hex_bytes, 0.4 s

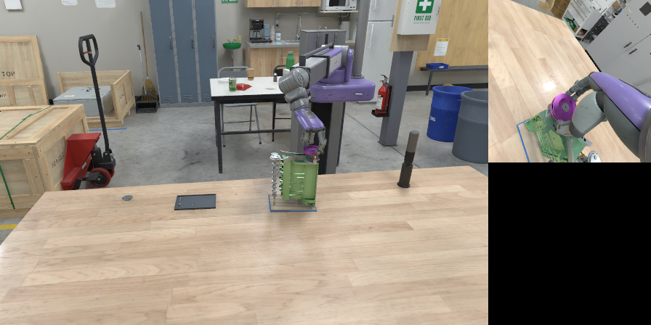R 227 440 1076, -1 100 1, 55 1 -83, 53, tips 15 12 122, 23 81 123, 6 80 123, -8 29 64, -17 31 56. Base. Camera 659, -1 42 91, 100 1 0

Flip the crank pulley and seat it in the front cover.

80180F80780080080096680080080080080080080C7FD7FE800800800800800800800800800
